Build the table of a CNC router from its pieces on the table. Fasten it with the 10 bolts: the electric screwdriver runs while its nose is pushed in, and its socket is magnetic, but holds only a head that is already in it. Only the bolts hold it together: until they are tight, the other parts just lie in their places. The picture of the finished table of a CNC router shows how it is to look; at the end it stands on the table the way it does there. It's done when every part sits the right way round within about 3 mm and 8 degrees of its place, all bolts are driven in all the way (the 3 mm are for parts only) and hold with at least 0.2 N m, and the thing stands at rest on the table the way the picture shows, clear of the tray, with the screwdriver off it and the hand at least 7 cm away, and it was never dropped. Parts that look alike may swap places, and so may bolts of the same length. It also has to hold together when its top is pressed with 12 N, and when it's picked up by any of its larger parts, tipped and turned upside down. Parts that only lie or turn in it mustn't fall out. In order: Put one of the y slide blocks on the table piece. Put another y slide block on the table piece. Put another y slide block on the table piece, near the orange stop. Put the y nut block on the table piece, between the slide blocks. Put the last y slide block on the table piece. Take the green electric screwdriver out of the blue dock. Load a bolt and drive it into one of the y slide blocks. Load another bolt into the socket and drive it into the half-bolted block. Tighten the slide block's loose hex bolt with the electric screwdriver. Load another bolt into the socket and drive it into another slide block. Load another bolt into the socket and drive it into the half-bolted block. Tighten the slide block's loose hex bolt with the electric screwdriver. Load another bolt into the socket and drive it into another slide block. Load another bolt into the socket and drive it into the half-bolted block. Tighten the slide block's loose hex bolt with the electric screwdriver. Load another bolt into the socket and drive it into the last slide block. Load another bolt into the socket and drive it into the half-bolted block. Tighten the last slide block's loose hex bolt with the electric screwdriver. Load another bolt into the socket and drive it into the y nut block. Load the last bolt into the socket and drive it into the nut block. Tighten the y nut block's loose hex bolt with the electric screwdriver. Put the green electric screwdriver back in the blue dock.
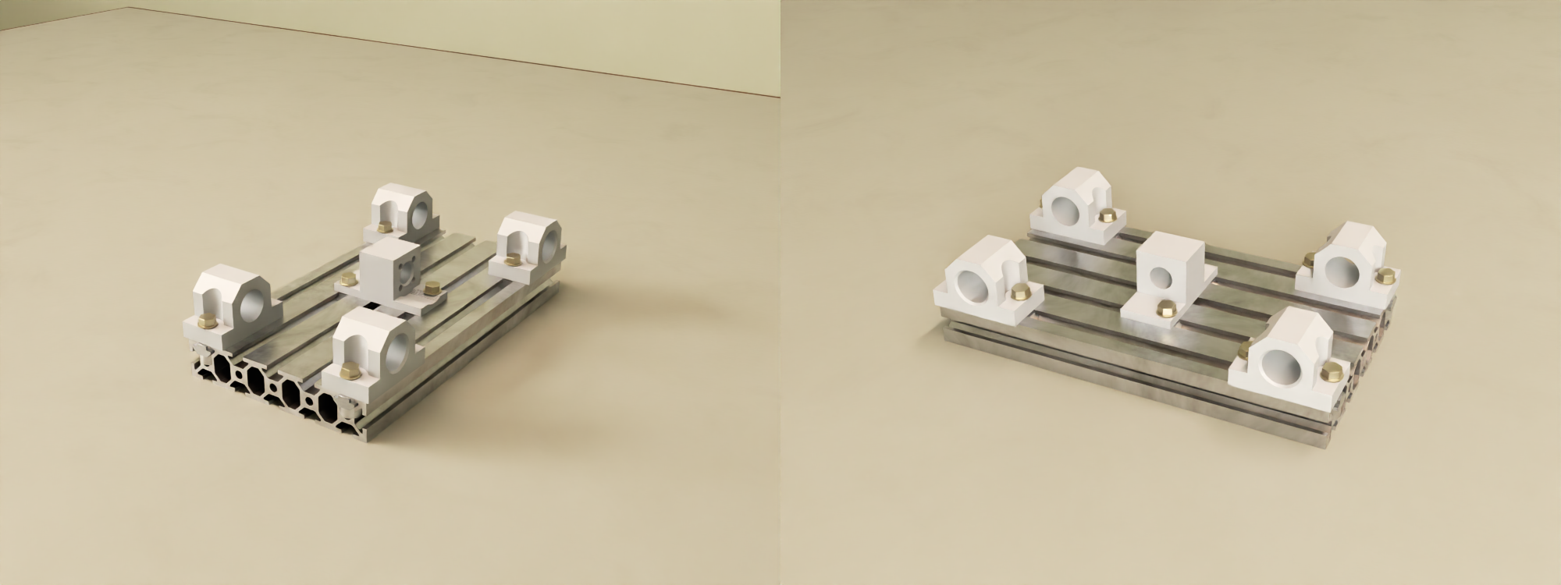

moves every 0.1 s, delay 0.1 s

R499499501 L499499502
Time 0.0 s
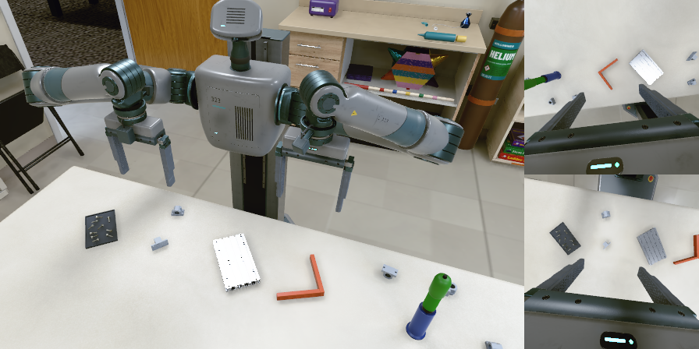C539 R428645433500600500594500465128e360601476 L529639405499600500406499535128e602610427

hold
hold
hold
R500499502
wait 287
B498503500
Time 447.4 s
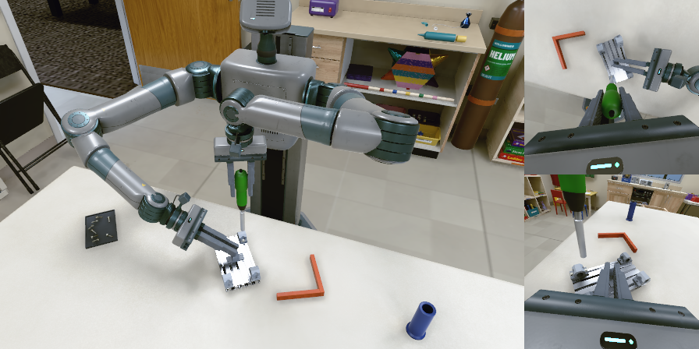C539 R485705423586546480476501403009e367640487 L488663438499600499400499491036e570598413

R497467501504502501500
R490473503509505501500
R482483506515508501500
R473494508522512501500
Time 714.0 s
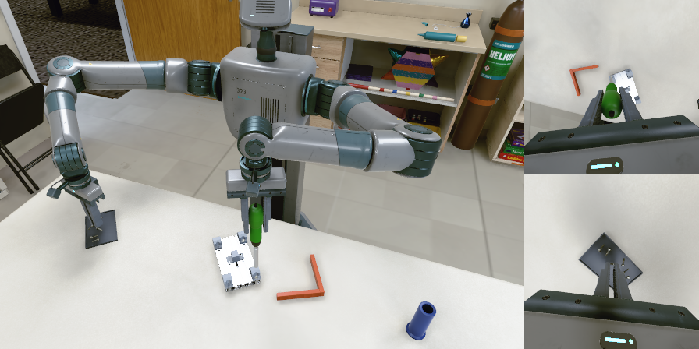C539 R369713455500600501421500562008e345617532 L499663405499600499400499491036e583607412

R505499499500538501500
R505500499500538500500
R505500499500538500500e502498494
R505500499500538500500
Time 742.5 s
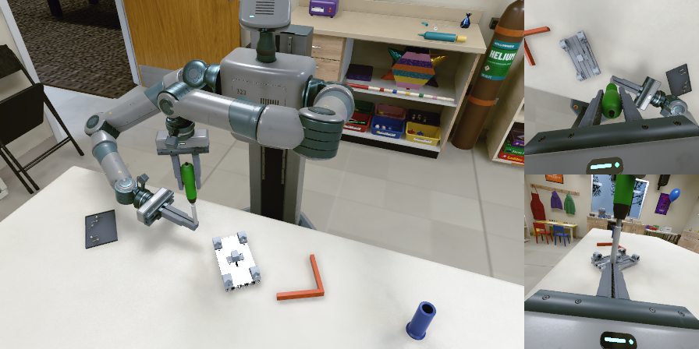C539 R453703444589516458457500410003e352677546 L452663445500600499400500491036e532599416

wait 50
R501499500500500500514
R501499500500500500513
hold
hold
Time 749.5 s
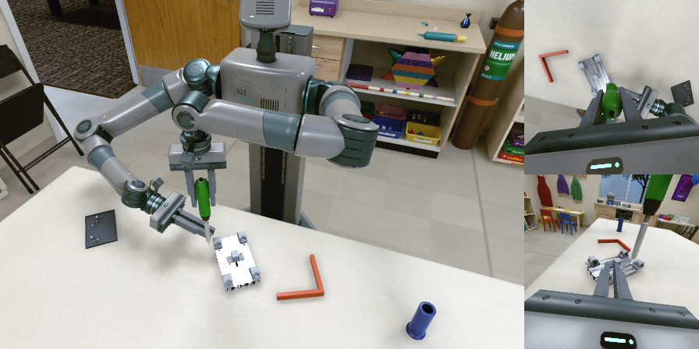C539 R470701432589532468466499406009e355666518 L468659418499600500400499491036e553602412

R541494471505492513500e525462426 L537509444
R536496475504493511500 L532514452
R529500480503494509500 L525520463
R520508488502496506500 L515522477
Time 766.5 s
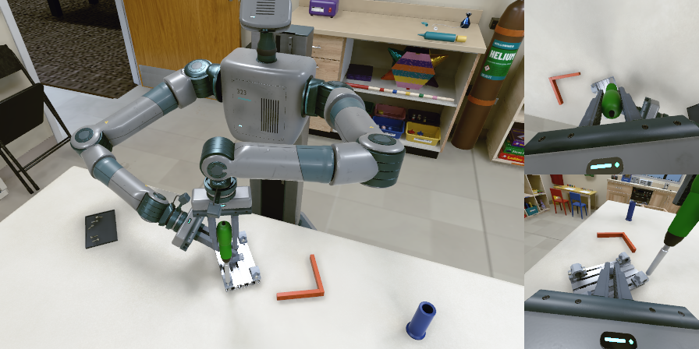C539 R484706422586546479476500403009e366660494 L480672399499600499400499491036e565611409

hold
hold
hold
hold
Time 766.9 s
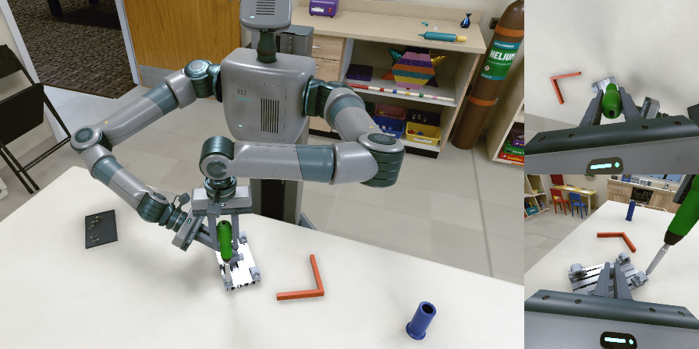C539 R484706422586546479476500403009e366660494 L480671399499600499400499491036e564611409

hold
hold
L501498501
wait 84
L500498501
hold
hold
L500500500
L500502500
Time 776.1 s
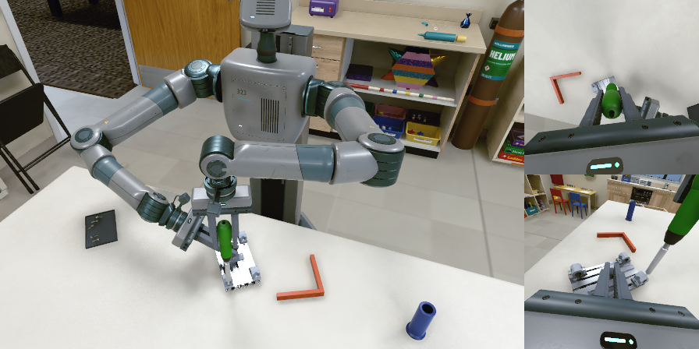C539 R484706422586546479476500403009e366660494 L480671399499600499400499491036e564611409

L500505500
L500506500
L501506501
hold
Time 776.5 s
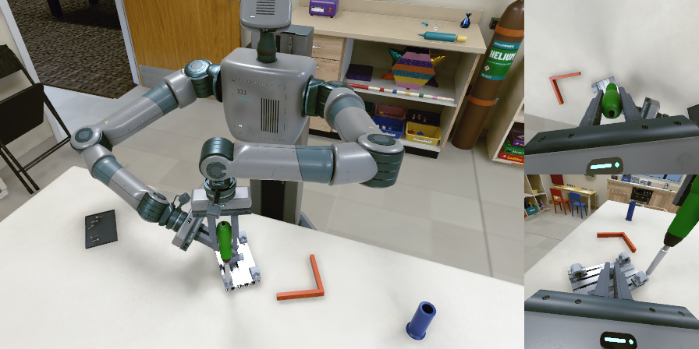C539 R484706422586546479476500403009e366660494 L480672399499600499400499491036e564612409

hold
hold
L501498500
hold
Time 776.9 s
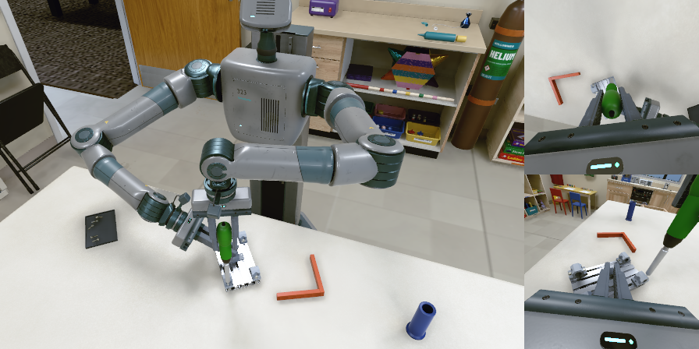C539 R484706422586546479476500403009e366660494 L479672399499600499400499491036e564612409

hold
hold
L501501501
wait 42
L501499501
L501498501
L501496501
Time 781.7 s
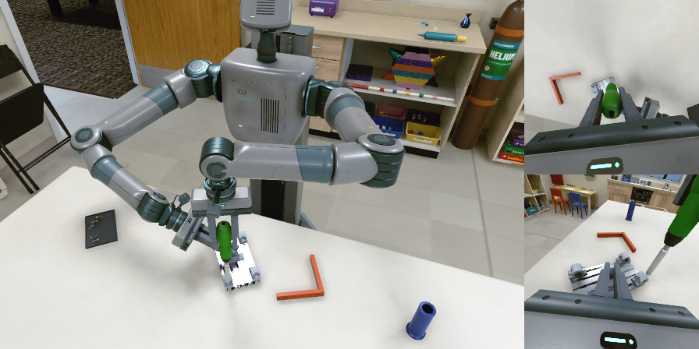C539 R484706422586546479476500403009e366660494 L479672399499600499400499491036e564611409

hold
hold
hold
hold
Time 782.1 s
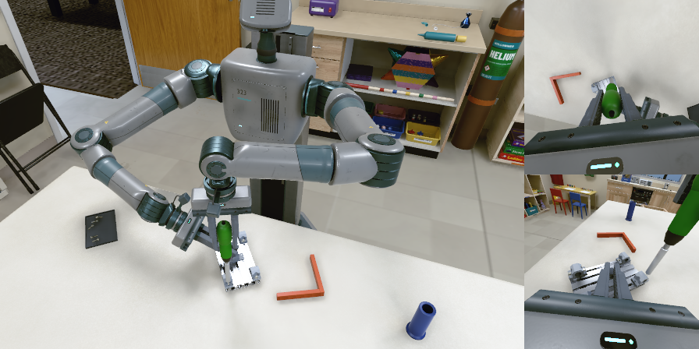C539 R484706422586546479476500403009e366660494 L480671399499600499400499491036e564611409

hold
hold
hold
L501498500
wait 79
L500498502
hold
L500499503
hold
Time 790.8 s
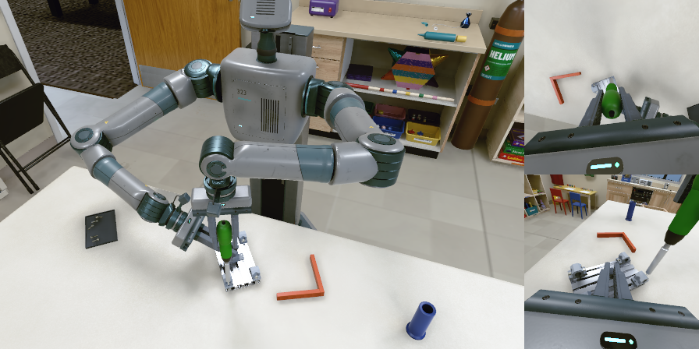C539 R484706422586546479476500403009e366660494 L480671399499600499400499491036e564611409

L501501501
L501502501
L501504501
L501505501
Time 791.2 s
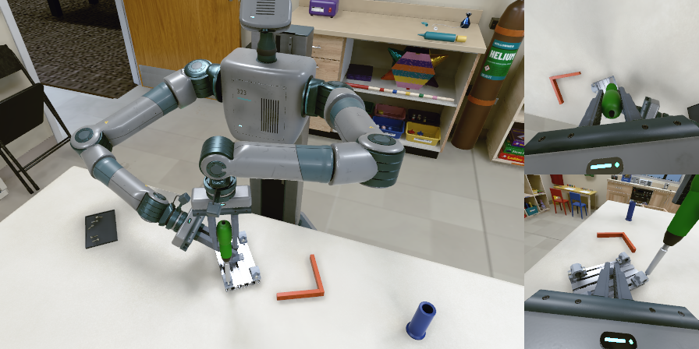C539 R484706422586546479476500403009e366660494 L480672399499600499400499491036e564611409

L501506501
hold
hold
L501499500
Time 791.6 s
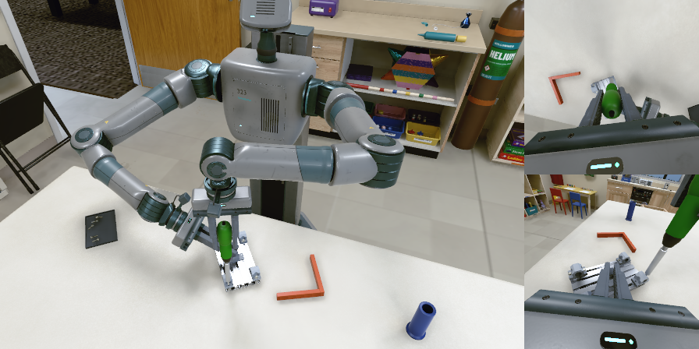C539 R484706422586546479476500403009e366660494 L480672400499600499400499491036e564612409

hold
hold
hold
hold
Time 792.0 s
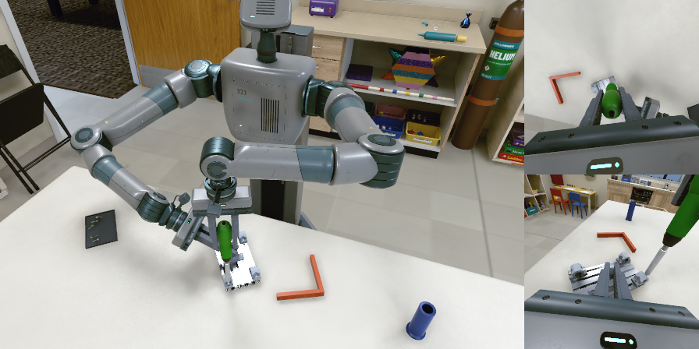C539 R484706422586546479476500403009e366660494 L480672399499600499400499491036e564612409

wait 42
L501500500
L501498500
L501497500
L501496500
hold
hold
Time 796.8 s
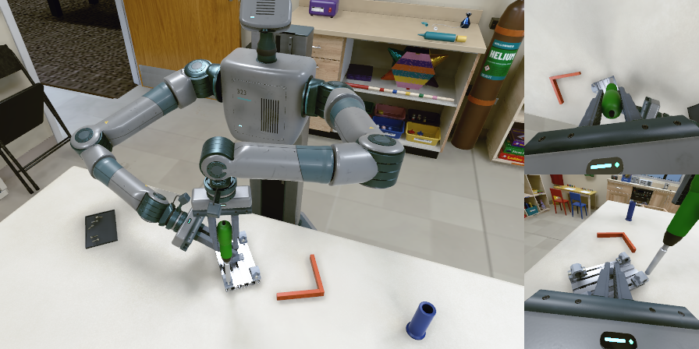C539 R484706422586546479476500403009e366660494 L480671399499600499400499491036e564611409

L500497501
hold
hold
hold
hold
hold
hold
hold
hold
hold
L501498501
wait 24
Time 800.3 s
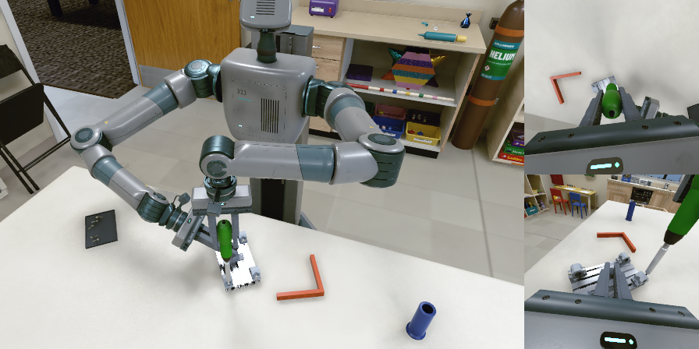C539 R484706422586546479476500403009e366660494 L480671399499600499400499491036e564611409

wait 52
L500498500
hold
L500499500
L501501500
L501503500
L501505501
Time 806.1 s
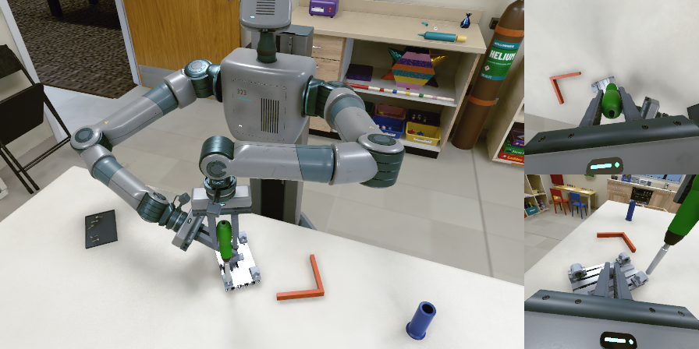C539 R484706422586546479476500403009e366660494 L480672399499600499400499491036e564612409

L500505501
L500504501
hold
hold
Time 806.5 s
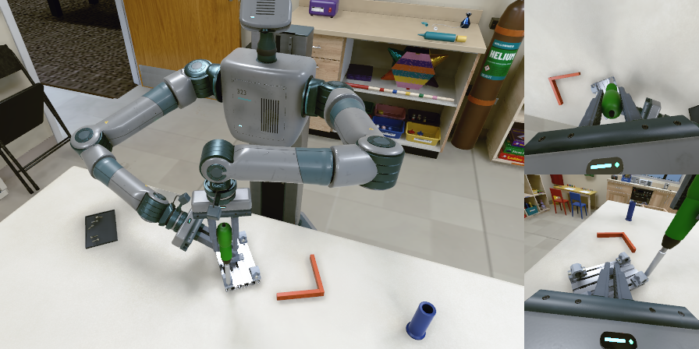C539 R484706422586546479476500403009e366660494 L480673399499600499400499491036e564613409

L501499501
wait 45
L501499501
L501501501
L501502501
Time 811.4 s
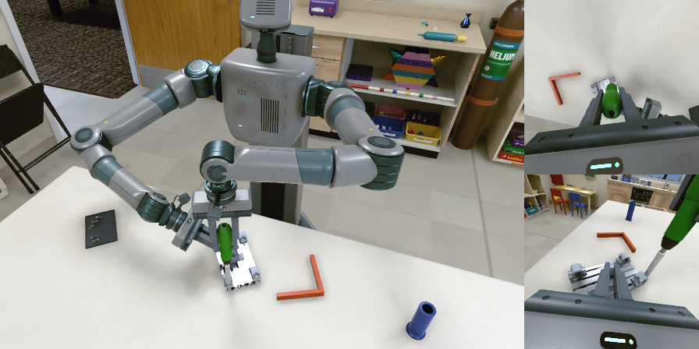C539 R484706422586546479476500403009e366660494 L480674399499600499400499491036e565613409

L501503501
L501503501
L501503501
L501504500
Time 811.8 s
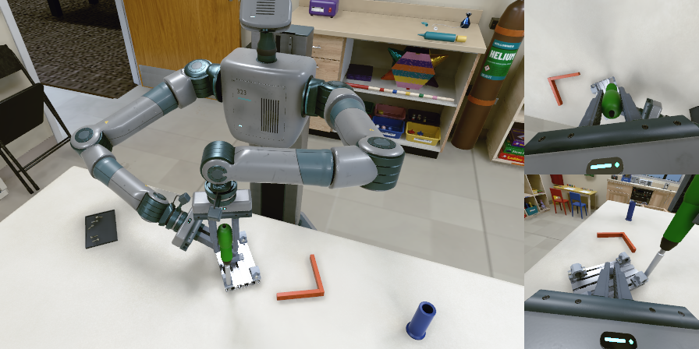C539 R484706422586546479476500403009e366660494 L480674399499600499400499491036e565613409

hold
L501504500
hold
hold
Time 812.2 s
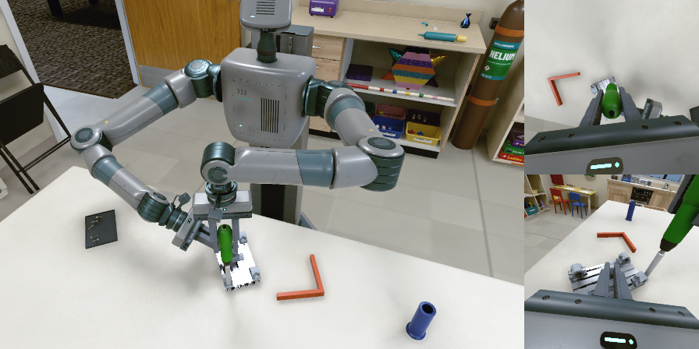C539 R484706422586546479476500403009e366660494 L480675399499600499400499491036e565614409

L501504500
hold
hold
L500504501
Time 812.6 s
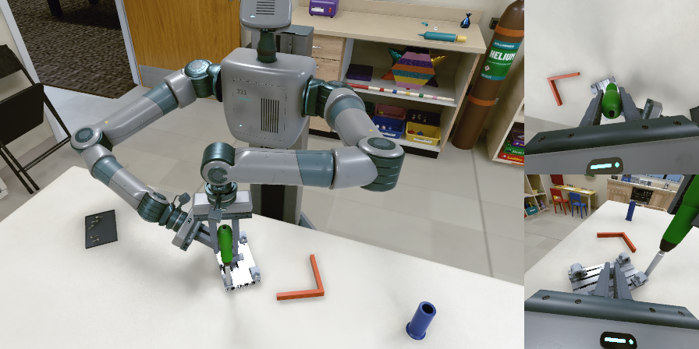C539 R484706422586546479476500403009e366660494 L480675399499600499400499491036e565614409

hold
hold
hold
hold
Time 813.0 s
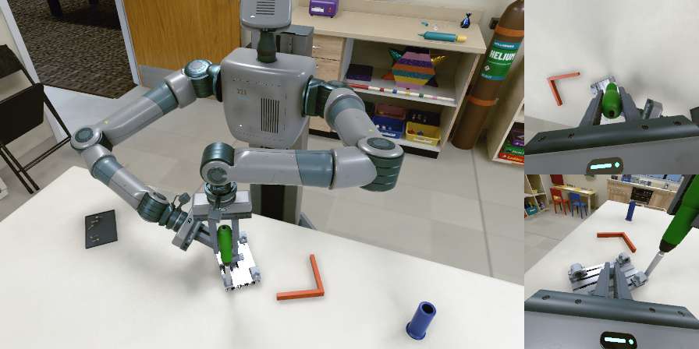C539 R484706422586546479476500403009e366660494 L480675399500600499400499491036e564614409

hold
hold
hold
hold
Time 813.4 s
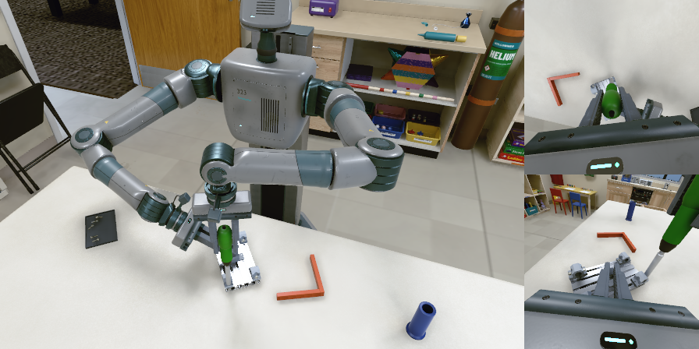C539 R484706422586546479476500403009e366660494 L480675399500600499400499491036e564614409

hold
hold
hold
L501502500
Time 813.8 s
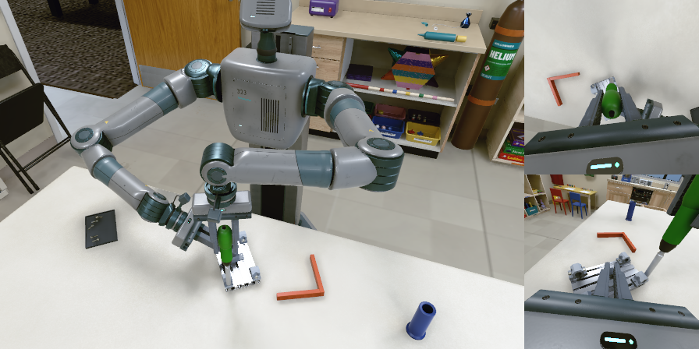C539 R484706422586546479476500403009e366660494 L480675399500600499400499491036e564614409

L501500500
L501498500
hold
hold
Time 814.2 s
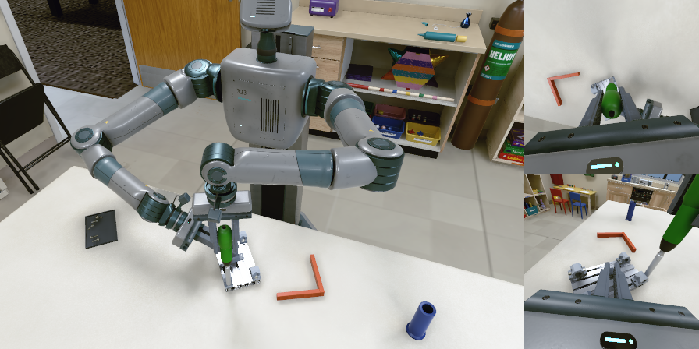C539 R484706422586546479476500403009e366660494 L480675399499600500400499491036e565614409

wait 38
L501498500
L501497500
L501496500
L501495501
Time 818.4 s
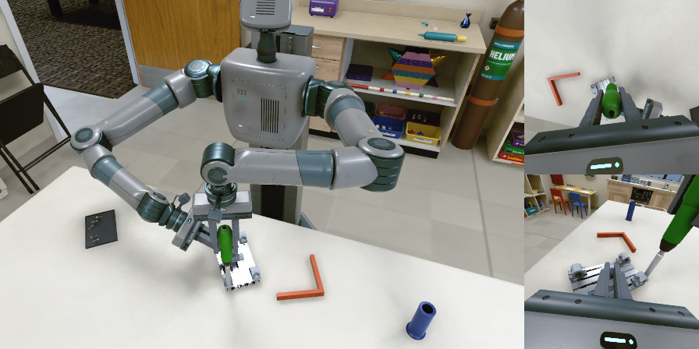C539 R484706422586546479476500403009e366660494 L480675399499600500400499491036e565614409

L501498501
hold
hold
hold
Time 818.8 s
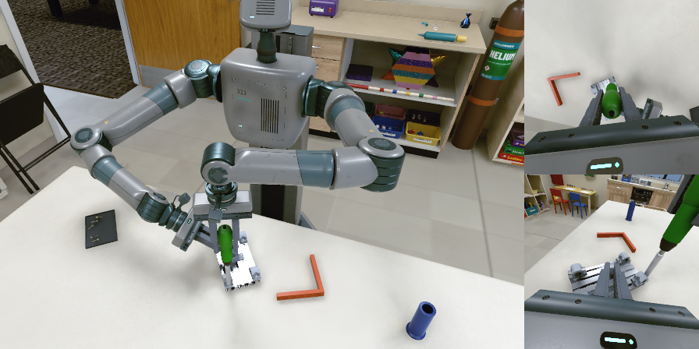C539 R484706422586546479476500403009e366660494 L480675399499600499400499491036e565614409

hold
hold
hold
hold
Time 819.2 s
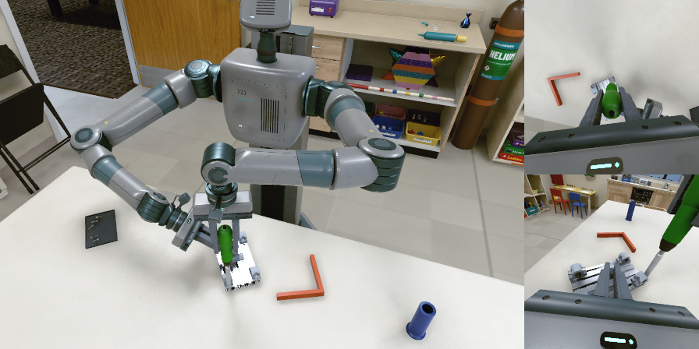C539 R484706422586546479476500403009e366660494 L480675399499600500400499491036e565614409

hold
hold
hold
hold
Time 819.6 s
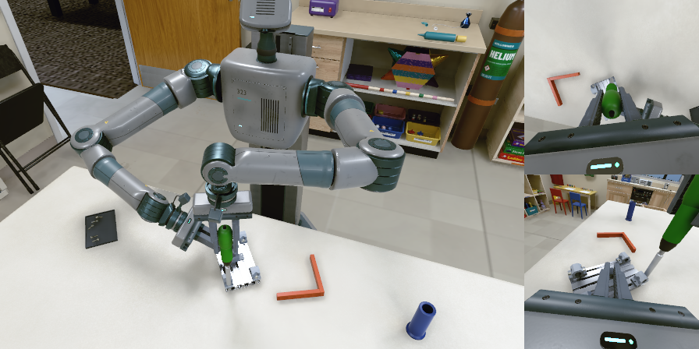C539 R484706422586546479476500403009e366660494 L480675399499600500400499491036e565614409

hold
hold
hold
hold
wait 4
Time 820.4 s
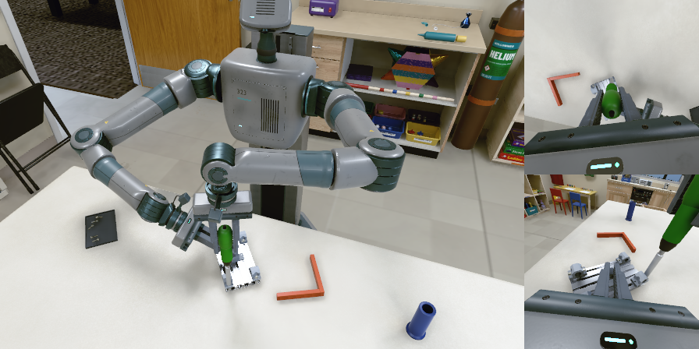C539 R484706422586546479476500403009e366660494 L480675399499600500400499491036e565614409

hold
hold
hold
hold
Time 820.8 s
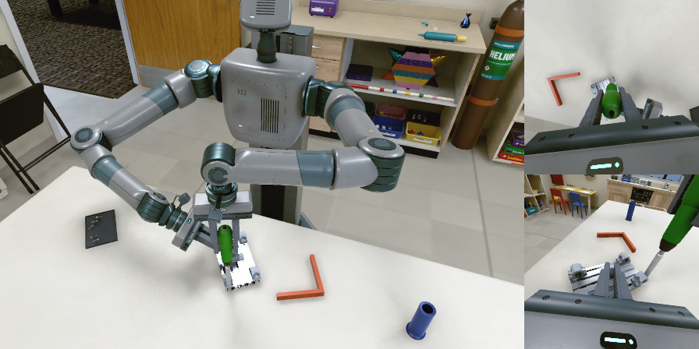C539 R484706422586546479476500403009e366660494 L480675399499600500400499491036e565614409

hold
hold
hold
hold
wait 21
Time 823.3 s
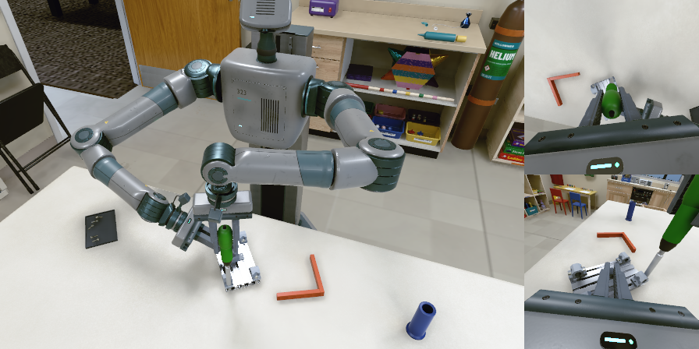C539 R484706422586546479476500403009e366660494 L480675399499600500400499491036e565614409

hold
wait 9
L501497501
L501494501
L501490501
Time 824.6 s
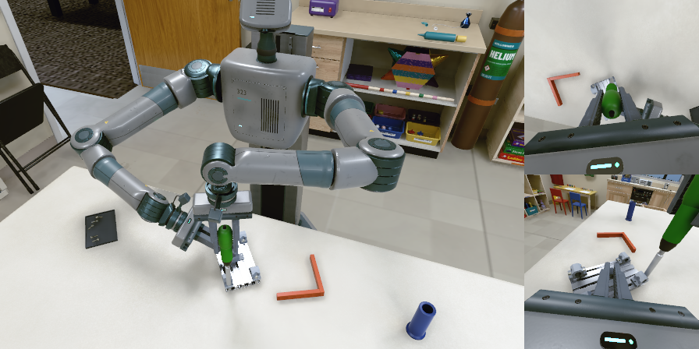C539 R484706422586546479476500403009e366660494 L480675399499600499400499491036e565614409

L501484501
L500478500
L500472500
L500471500
